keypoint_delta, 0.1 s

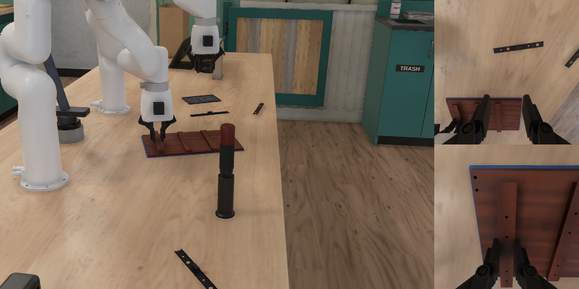R -183 548 1474, 0 100 -1, 97 0 24, 20. L -38 384 1762, -1 100 0, 97 0 24, 45. Camera 593, 1 37 93, 100 -2 0

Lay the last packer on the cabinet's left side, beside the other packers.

R500503500519500504480500494
